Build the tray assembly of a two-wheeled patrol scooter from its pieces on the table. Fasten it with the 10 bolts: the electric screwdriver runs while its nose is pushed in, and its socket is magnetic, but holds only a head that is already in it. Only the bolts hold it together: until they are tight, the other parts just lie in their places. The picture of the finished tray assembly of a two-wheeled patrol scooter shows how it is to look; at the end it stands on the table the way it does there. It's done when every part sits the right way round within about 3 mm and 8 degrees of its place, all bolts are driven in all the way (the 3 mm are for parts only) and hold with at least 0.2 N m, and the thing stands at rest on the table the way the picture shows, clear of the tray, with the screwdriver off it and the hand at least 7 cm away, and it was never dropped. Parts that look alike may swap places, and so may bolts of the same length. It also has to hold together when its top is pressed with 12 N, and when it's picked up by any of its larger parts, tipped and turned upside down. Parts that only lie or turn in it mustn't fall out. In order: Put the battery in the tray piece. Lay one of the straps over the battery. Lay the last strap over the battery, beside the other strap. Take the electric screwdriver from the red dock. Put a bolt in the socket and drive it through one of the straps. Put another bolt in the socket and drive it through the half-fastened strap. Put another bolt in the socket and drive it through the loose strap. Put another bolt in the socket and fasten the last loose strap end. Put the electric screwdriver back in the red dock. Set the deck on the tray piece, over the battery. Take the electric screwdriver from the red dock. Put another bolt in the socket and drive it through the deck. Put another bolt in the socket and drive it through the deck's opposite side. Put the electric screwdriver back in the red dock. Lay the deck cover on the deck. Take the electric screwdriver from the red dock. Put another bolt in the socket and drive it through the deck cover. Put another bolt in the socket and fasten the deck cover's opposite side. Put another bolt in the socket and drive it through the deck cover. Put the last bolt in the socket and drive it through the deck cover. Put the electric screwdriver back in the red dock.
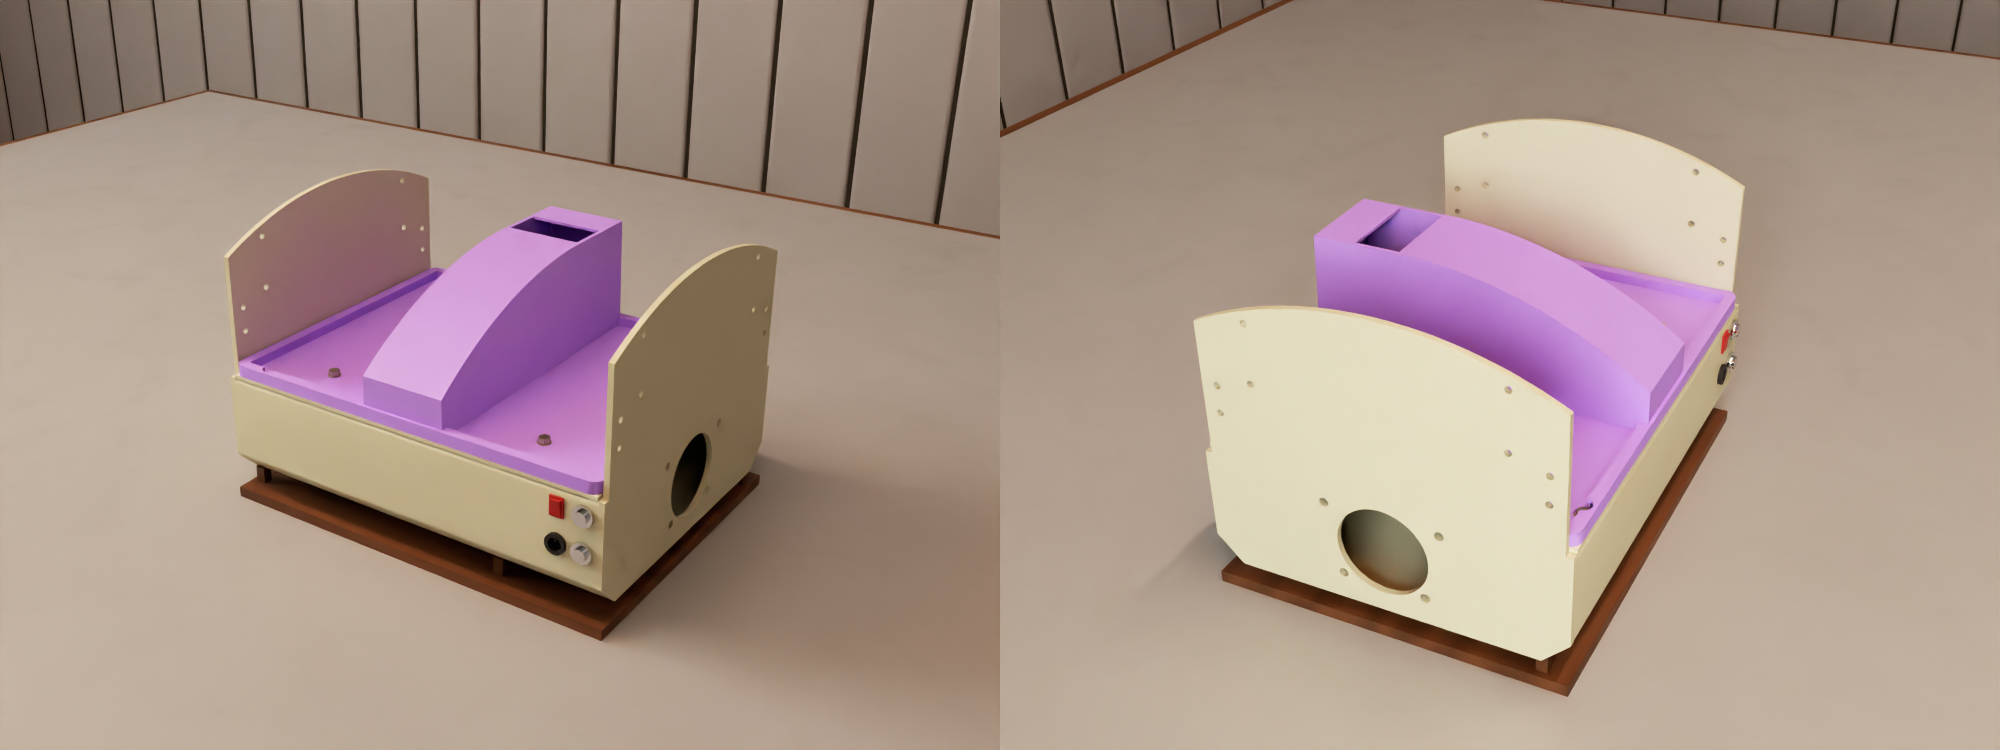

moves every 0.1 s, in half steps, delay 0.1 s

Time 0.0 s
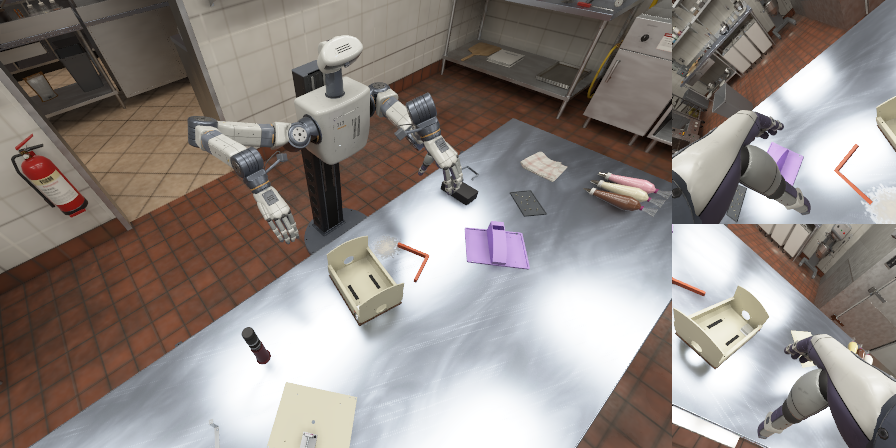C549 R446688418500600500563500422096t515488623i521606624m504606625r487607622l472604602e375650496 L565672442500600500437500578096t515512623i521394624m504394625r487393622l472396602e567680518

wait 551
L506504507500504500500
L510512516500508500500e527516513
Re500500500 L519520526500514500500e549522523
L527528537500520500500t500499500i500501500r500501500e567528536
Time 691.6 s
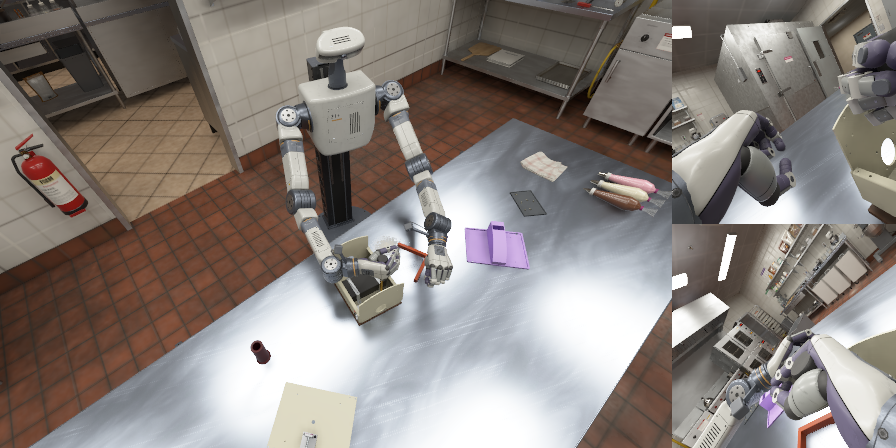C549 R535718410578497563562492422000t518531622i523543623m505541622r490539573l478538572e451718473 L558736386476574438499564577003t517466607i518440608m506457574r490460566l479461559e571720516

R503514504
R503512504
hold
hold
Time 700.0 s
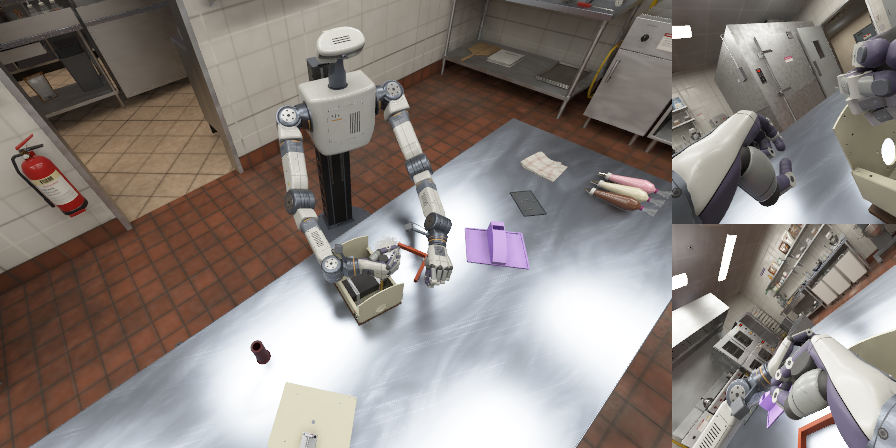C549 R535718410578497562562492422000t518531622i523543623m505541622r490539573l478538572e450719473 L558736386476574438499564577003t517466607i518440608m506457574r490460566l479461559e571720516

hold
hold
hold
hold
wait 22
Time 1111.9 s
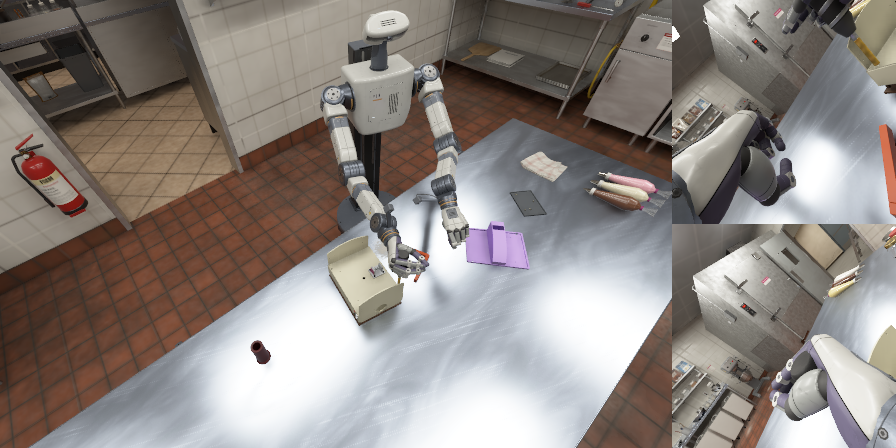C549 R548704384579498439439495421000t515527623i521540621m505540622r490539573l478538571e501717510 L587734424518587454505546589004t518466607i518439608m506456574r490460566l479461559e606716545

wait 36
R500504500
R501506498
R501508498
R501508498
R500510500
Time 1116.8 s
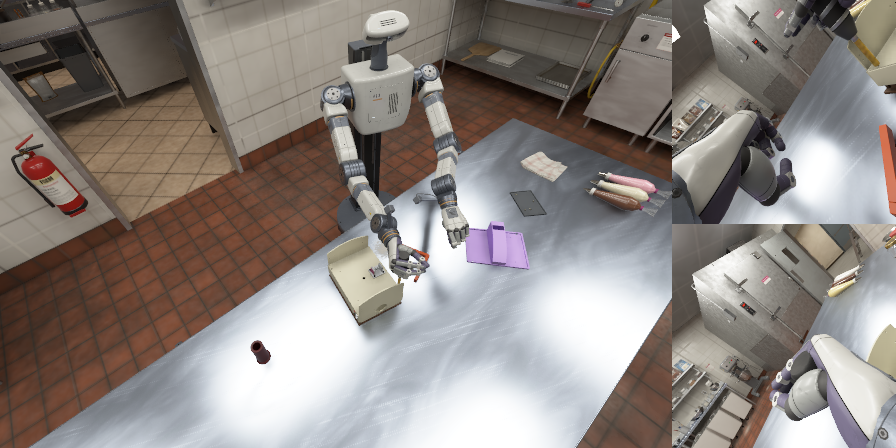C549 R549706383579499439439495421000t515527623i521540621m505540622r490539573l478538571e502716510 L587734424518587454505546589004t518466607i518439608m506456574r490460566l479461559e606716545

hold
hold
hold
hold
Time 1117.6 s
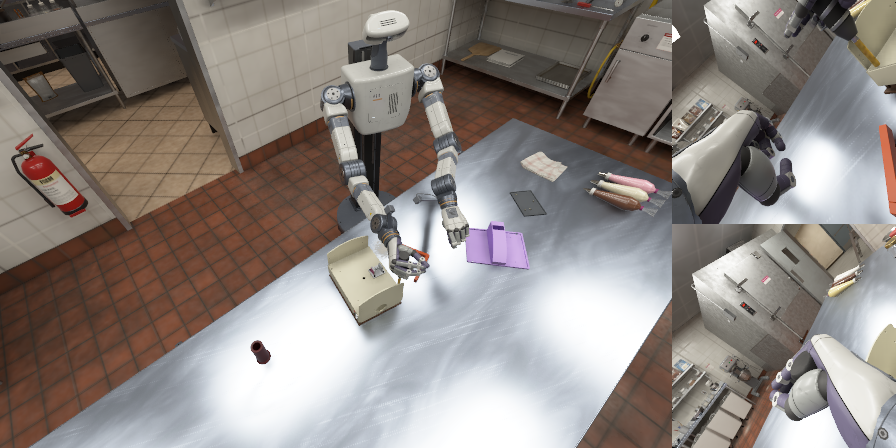C549 R549706383579499439439495421000t515527623i521540621m505540622r490539573l478538571e502716510 L587734424518587454505546589004t518466607i518439608m506456574r490460566l479461559e606716545

R496510498
R496510498
hold
R498510499
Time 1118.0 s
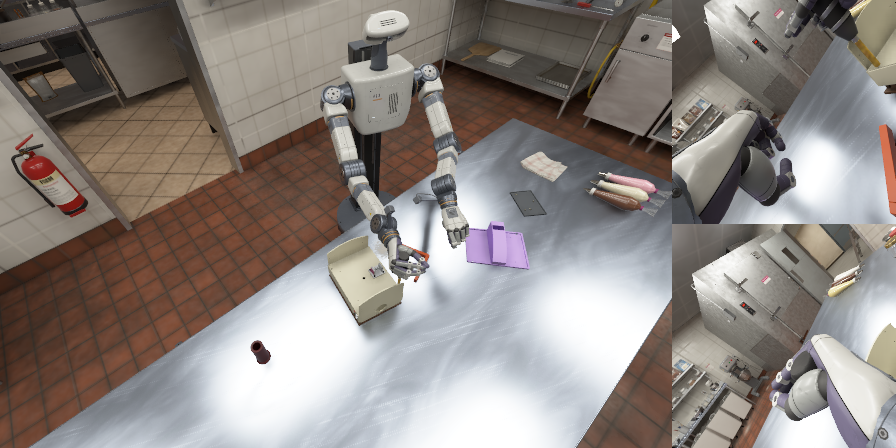C549 R549706383579499439439495421000t515527623i521540621m505540622r490539573l478538571e502716510 L587734424518587454505546589004t518466607i518439608m506456574r490460566l479461559e606716545

hold
hold
hold
R497510501
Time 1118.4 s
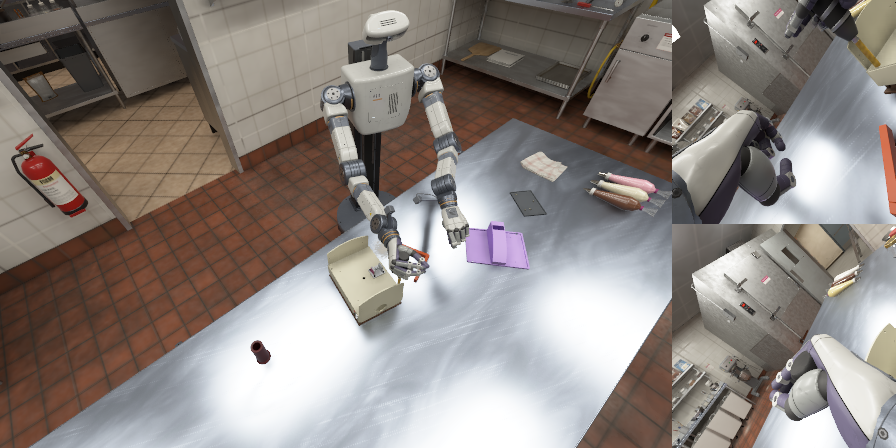C549 R549706383579499439439495421000t515527623i521540621m505540622r490539573l478538571e502716510 L587734424518587454505546589004t518466607i518439608m506456574r490460566l479461559e606716545

hold
R498510499
hold
R500510500
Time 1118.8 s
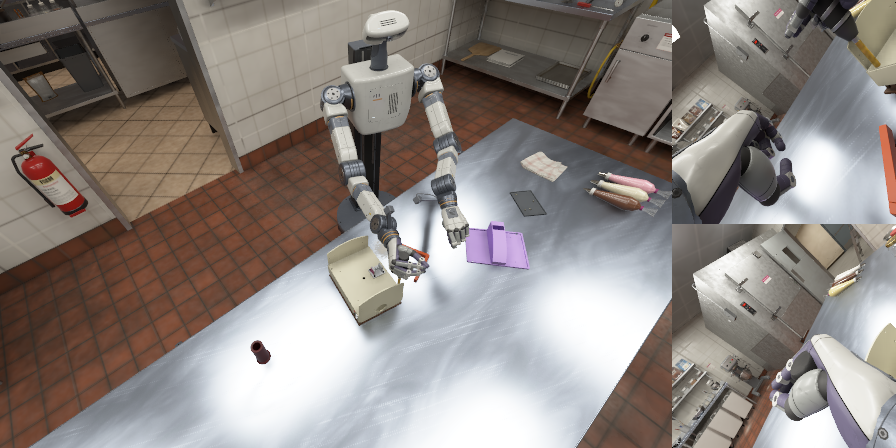C549 R549706383579498439439495421000t515527623i521540622m505540622r490539573l478537571e502716510 L587734424518587454505546589004t518466607i518439608m506456574r490460566l479461559e606716545

hold
R498512499
hold
hold
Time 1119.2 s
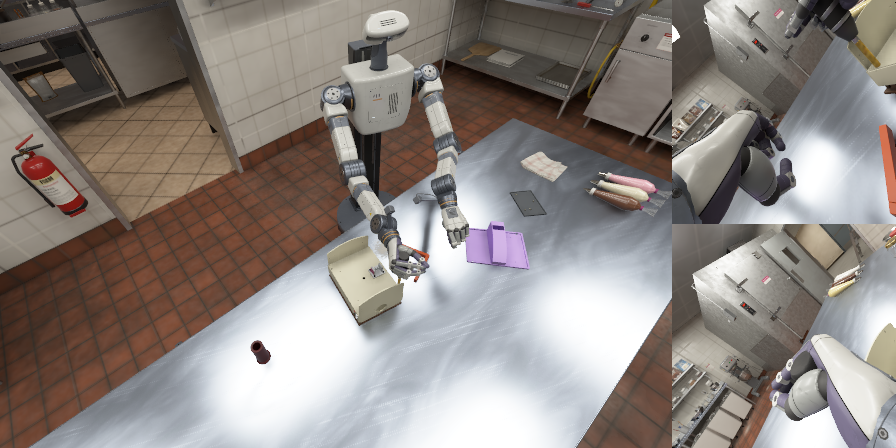C549 R549706384579499439439495421000t515527623i521540621m505540622r490539573l478537571e502716510 L587734424518587454505546589004t518466607i518439608m506456574r490460566l479461559e606716545

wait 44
R498508499
R496506498
R496498498
R496492500
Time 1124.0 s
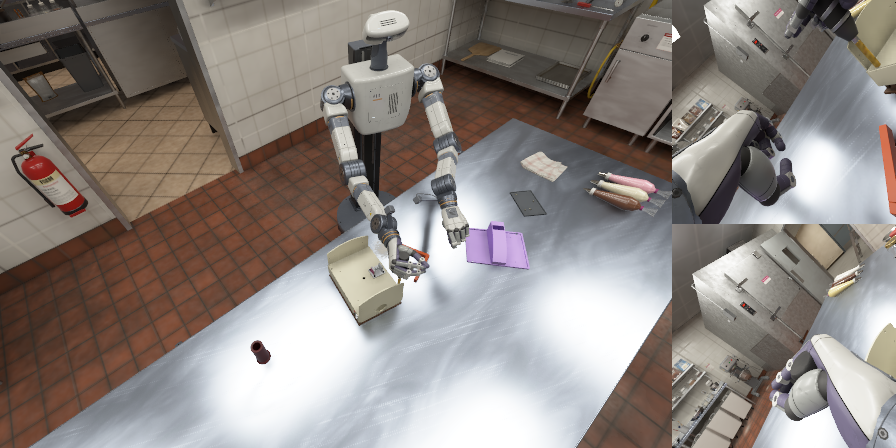C549 R549706383579499439439495421000t515527623i521540621m505540622r490539573l478537571e502716510 L587734424518587454505546589004t518466607i518439608m506456574r490460566l479461559e606716545

R496486500
R497480501
R499474502
R500472504
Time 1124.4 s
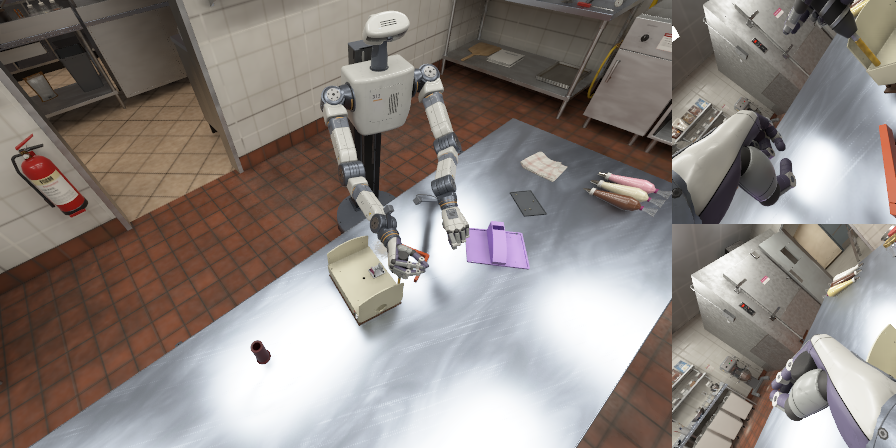C549 R548705383579498439439496421000t515527623i521540621m505540622r490539573l478537571e501717510 L587735423518587455505545589004t518466607i518439608m506456574r490460566l479461559e606716545

hold
hold
hold
hold
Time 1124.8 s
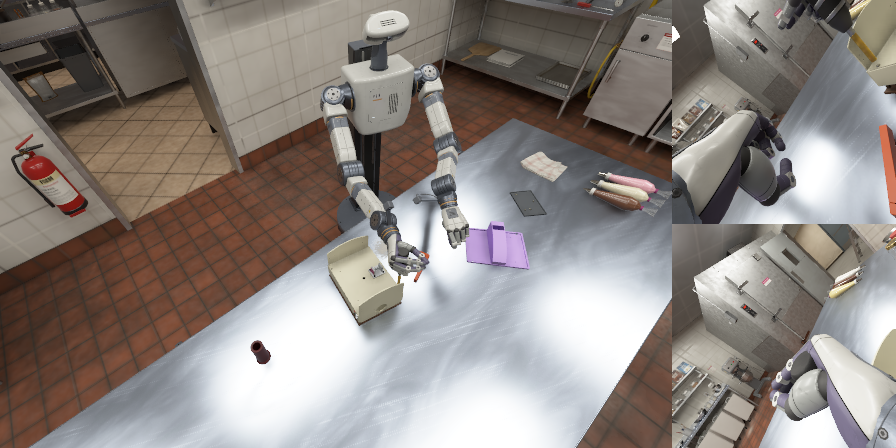C549 R548702384579497439439496421000t515527623i521540622m505540622r490539573l478537571e500716510 L587734424518587454505546589004t518466607i518439608m506456574r490460566l479461559e606716545

hold
hold
hold
hold
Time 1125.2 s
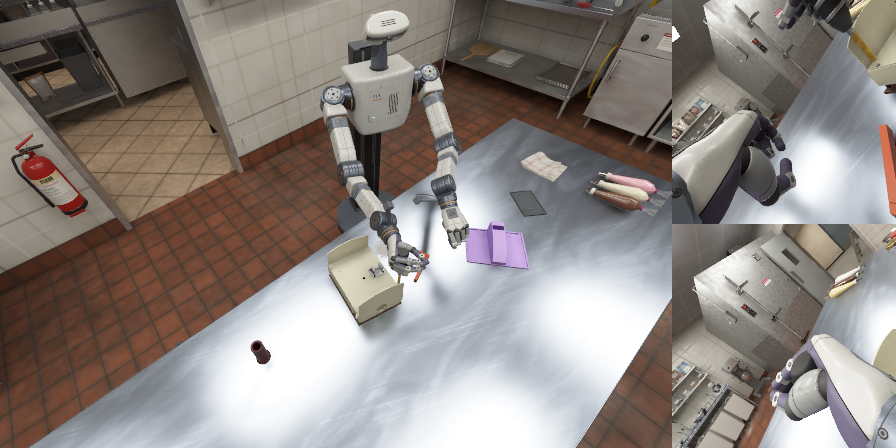C549 R548702384579497439439496421000t515527623i521540621m505540622r490539573l478537571e500716510 L587734424518587454505546589004t518466607i518439608m506456574r490460566l479461559e606716545

hold
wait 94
R500496500t502513497i499495498m500497498 L503496504
R500490500t503523492i497491495m499493495 L506492507e516498503
R498482504i497490494m499493495e482498496 L515486516e534498507
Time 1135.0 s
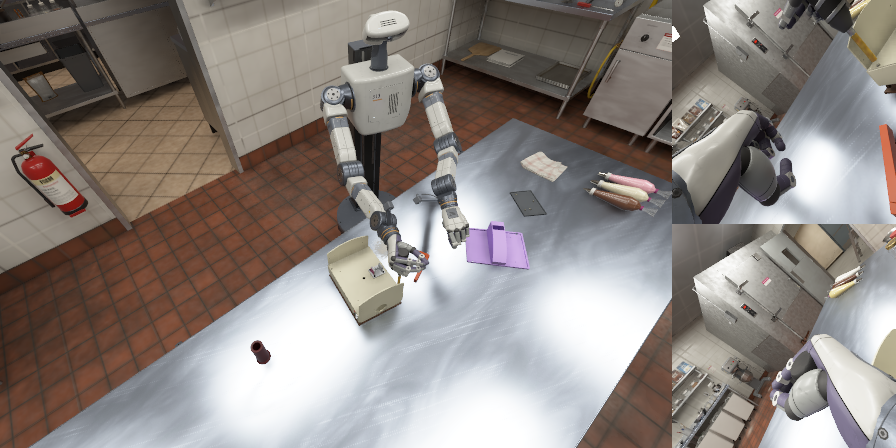C549 R548701383579497439439496421000t515529623i519540622m505539621r490539573l478537571e500716509 L587734424518587454505546589004t518466607i518439608m506456574r490460566l479461559e606716545

R495476511502498501500t502518494i497488493 L525480527
R490472522500496500500t502516495 L534478540
R485466533499492502500 L542476551e558516532
R481464544501490503500i496489494 L550472559
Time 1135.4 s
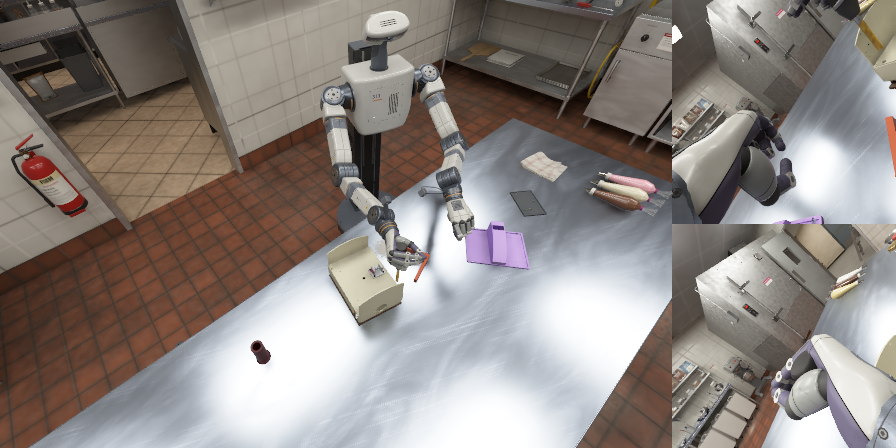C549 R546696387580497440440496420000t515531622i521540622m505537619r490539573l478537571e494718509 L593730431519587454505546589004t518466607i518439608m506456574r490460566l479461559e615718549

R478464556502488501500e407512505 L553472567
R477466562500486500500 L553472571
R474464565499486502500e405498510 L557472571e554520550
R471462566501486503500i496489493 L560476570
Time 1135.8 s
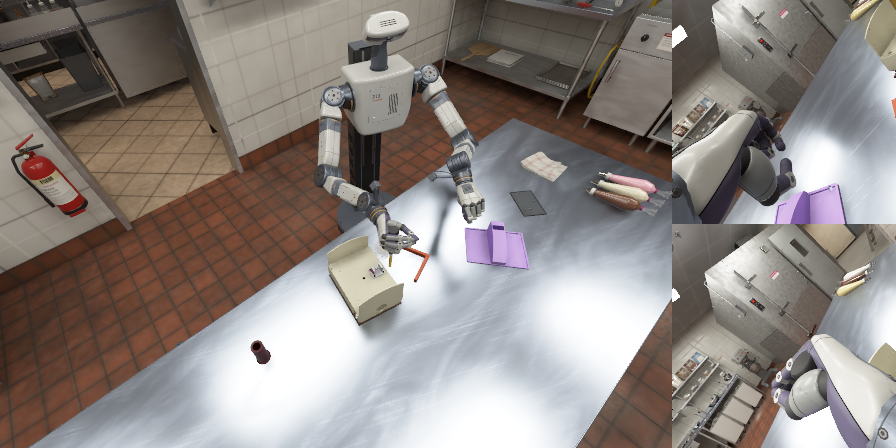C549 R542689399585497447447496415000t515531622i521540622m505537619r490539573l478537571e477721511 L605724445519587454505546589004t518466607i518439608m506456574r490460566l479461559e629722558

R469460567502484501500 L560480570
R468462564500484500500 L557478567
R470464563499484502500e416476518 L556472564
R471466562501486503500e421472518 L556470564
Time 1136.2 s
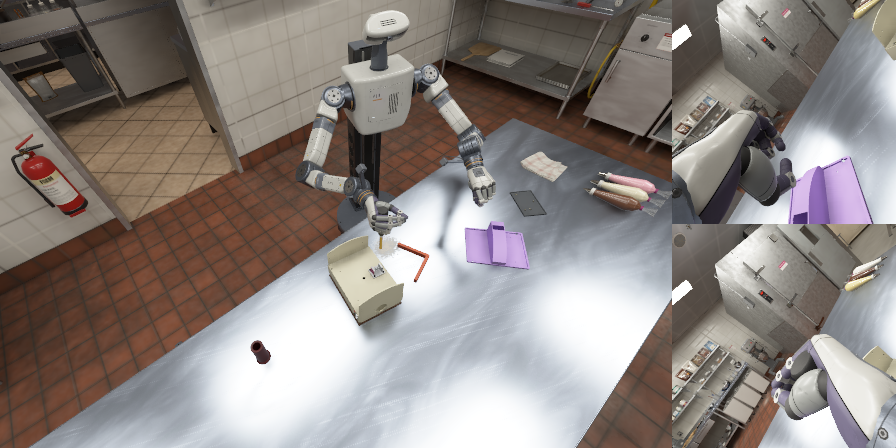C549 R536682413590497456456496410000t515531622i521539621m505537619r490539573l478537571e458719514 L617719460519587454505546589004t518466607i518439608m506456574r490460566l479461559e640724570

R472466560499486502500e424468520 L558470565
R476470555500488500500 L552474560
R481474544500490500500 L541480548
R486480531499492502500 L532486535
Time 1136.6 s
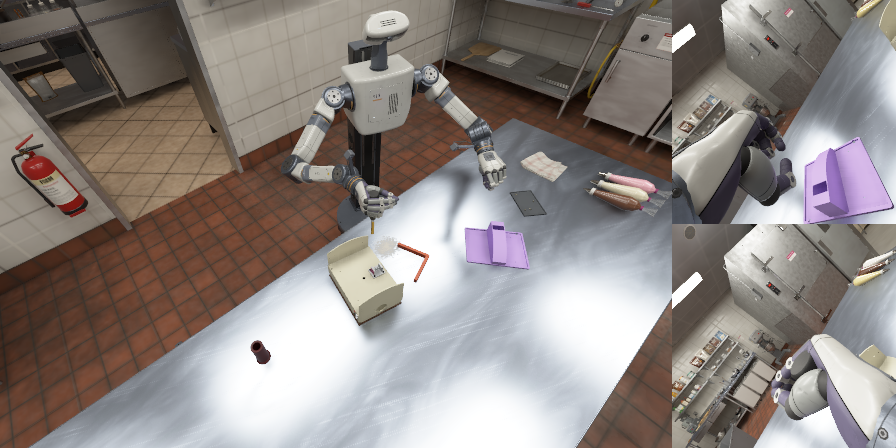C549 R531676426593497464464496407000t515531622i521539621m505537619r490539573l478537571e443714519 L628713473518587454505546589004t518466607i518439608m506456574r490460566l479461559e651723581

R491484520499494502500i495488493 L520492523
R494490513 L510496511
L505498504
hold
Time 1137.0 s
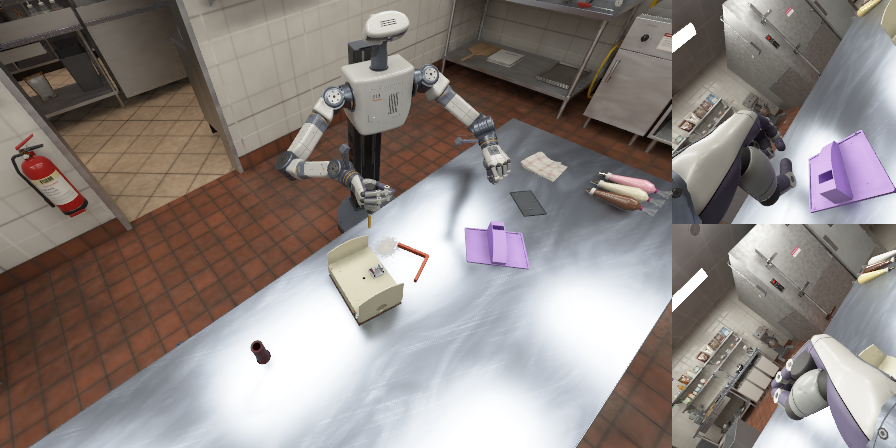C549 R529673430595497467467496406000t515531622i521539621m505537619r490539573l478537571e438711521 L632711477518587454505546589004t518466607i518439608m506456574r490460566l479461559e655721586

hold
hold
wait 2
B502495500
B505487500
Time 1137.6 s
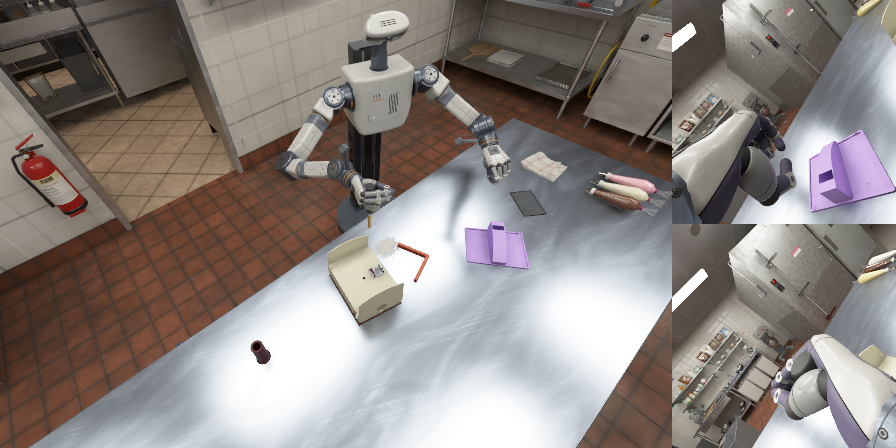C549 R529673430595497468467496406000t515531622i521539621m505537619r490539573l478537571e438711521 L632711477518587454505545589004t518466607i518439608m506456574r490460566l479461559e655721586

Rt503516495 B508478500
B511469500
Ri495488492 B514461500
B517454500
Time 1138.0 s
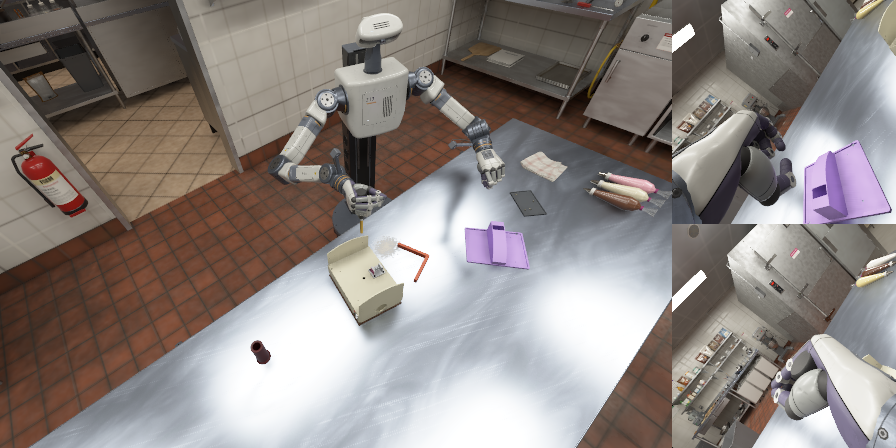C549 R518673421595497467467496406000t515531622i521539621m505536619r490539573l478537571e427711512 L621711468518587454505546589004t518466607i518439608m506456574r490460566l479461559e644721577

B520448500
Ri495488492 B521443500
B522439500
B523437500
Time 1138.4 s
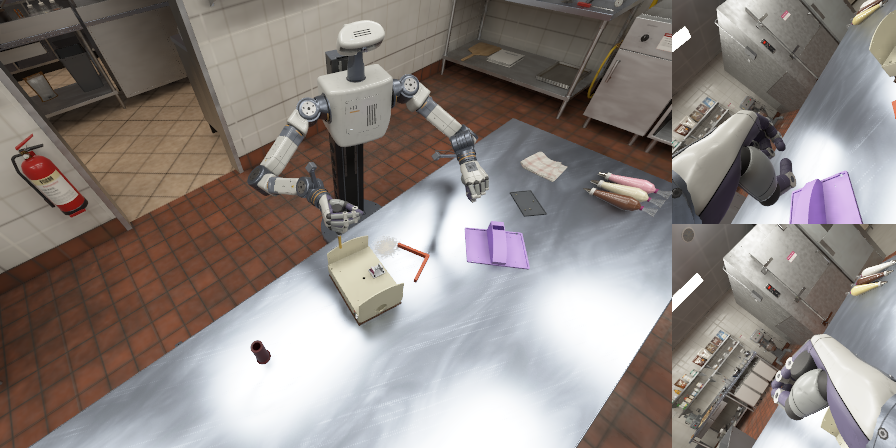C549 R500673407595497468467496406000t515531622i521539621m505536619r490539573l478537571e412711500 L604712454518587454505545589004t518466607i518439608m506456574r490460566l479461559e629721565

B523437500
B523437500
B522439500
B521443500
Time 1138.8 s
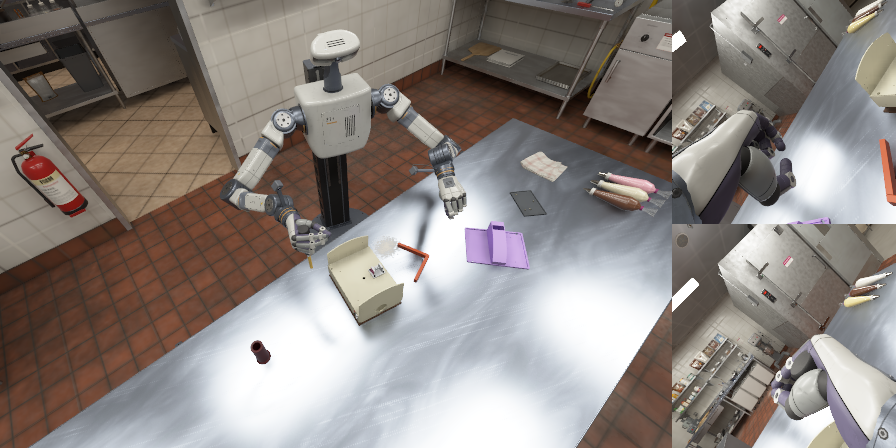C549 R477673388595497468467496406000t515531622i521539621m505536619r490539573l478537571e389711481 L580711435518587455505545589004t518466607i518439608m506456574r490460566l479461559e606721547

Ri495487492 B520447500
B518452500
B515459501
Rt503516495 B512467501
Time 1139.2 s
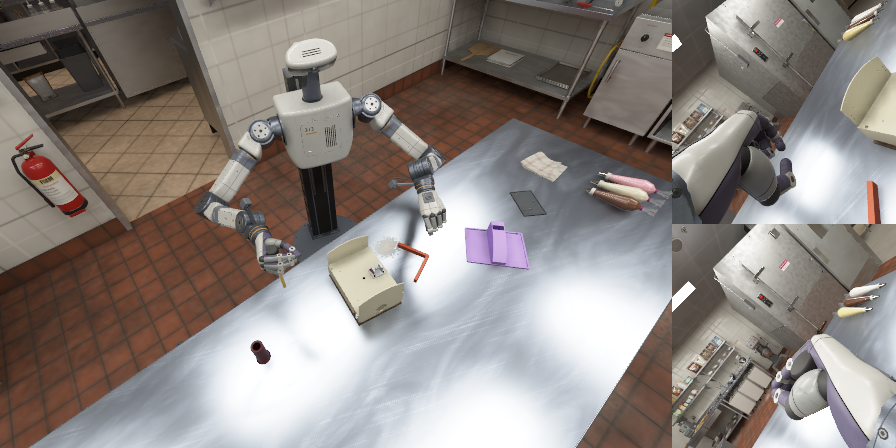C549 R456673371595497468468496405000t515531622i521539621m505536619r490539573l478537571e365711462 L560711418519587455505545589004t518466607i518439608m506456574r490460566l479461559e582721528

B509475500
B506483499
hold
hold
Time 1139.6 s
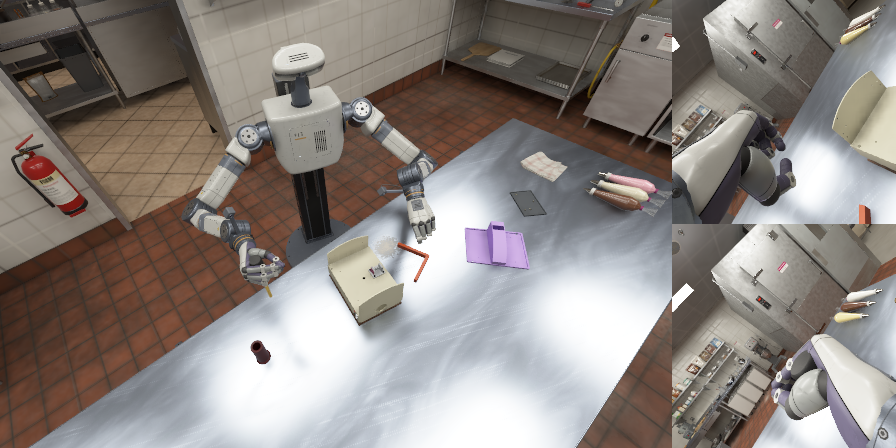C549 R449673366595497468468496405000t515531622i521539621m505536619r490539573l478537571e359711457 L553711413519587455505545589004t518466607i518439608m506456574r490460566l479461559e576721523

hold
hold
Ri494486491
hold
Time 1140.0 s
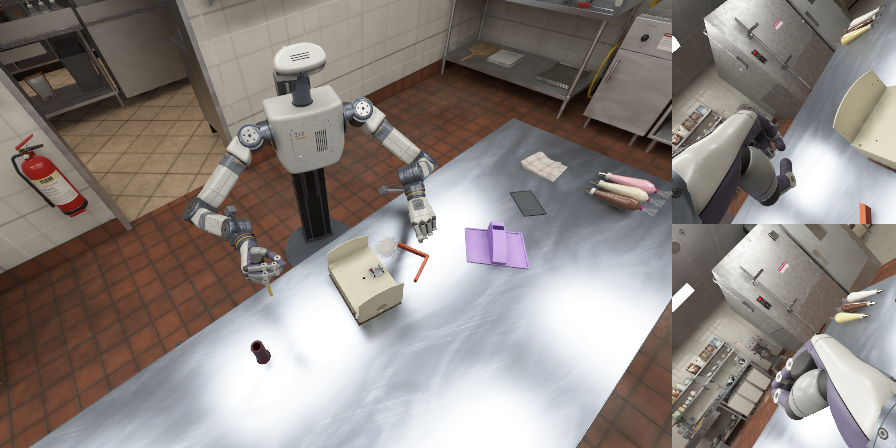C549 R450673367595497468468496406000t515531622i521539621m505536619r490539573l478537571e359711457 L554711414518587454505546589004t518466607i518439608m506456574r490460566l479461559e576721523

hold
hold
hold
Rt503515495
